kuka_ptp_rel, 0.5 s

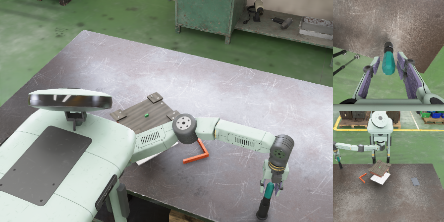R joints 47 109 96 50 72 97 -115, 426 -631 193, -1 0 -100, 31 -95 0, 44. Torso joints 615. Base. Camera -530 -610 1448, 67 29 -69, 39 -92 -1

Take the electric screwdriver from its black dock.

PTP_REL {A1 -1.71, A2 -3.07, A3 1.24, A4 4.28, A5 1.38, A6 -4.12, A7 -1.88}
